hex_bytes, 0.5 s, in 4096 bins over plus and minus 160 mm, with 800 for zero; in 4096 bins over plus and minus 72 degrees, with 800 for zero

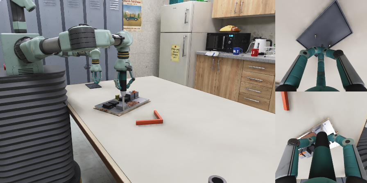R -75 270 1061, -2 100 4, -99 -2 13, 25, tips 0 -22 144, 24 13 145, -9 10 143. L -331 383 1630, 0 100 0, -30 0 95, 0, tips 0 4 146, 4 -2 146, -6 -4 146. Base. Camera 421, 0 27 96, 100 -1 0

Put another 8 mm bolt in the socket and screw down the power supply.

7F37EF6ED800800800EC48008008008008008008008008007F57DE7808097FE838D06800800800800800800800800800800800800
